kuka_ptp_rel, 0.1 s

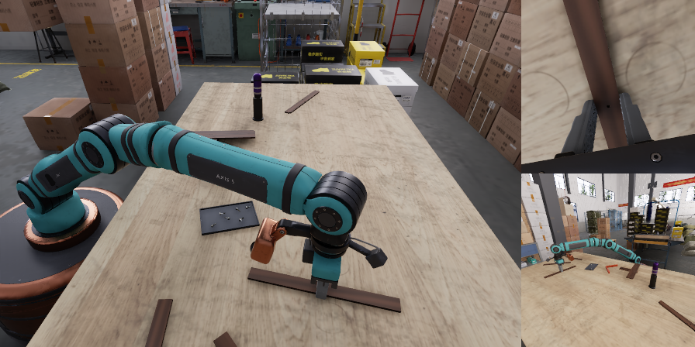R joints 37 52 39 0 89 166, 902 -628 15, 0 0 -100, -38 -92 0, 28. Base. Camera 731 -994 572, 10 81 -58, 99 -13 -1

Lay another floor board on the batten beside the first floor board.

PTP_REL {A1 -0.01, A2 -0.05, A3 -0.06, A4 0.00, A5 0.11, A6 0.01}
GRIP(25.4)
